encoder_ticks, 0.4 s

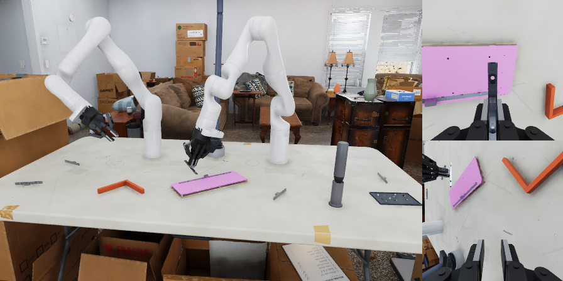R joints -49 33 -7 106 -30 79 67, 372 -407 197, 1 74 -67, 15 -67 -73, 20. L joints 30 35 -5 97 -21 38 -57, 452 -34 125, 0 -33 -95, 62 -74 26, 6. Camera 1583 190 542, -95 -13 -28, -13 99 0
1486,2423,1970,3251,1705,2945,2813,20,2394,2451,1990,3157,1811,2483,1399,6

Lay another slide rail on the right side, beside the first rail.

1428,2411,1979,3211,1824,2895,2993,20,2584,2565,2129,2994,1952,2624,1211,0
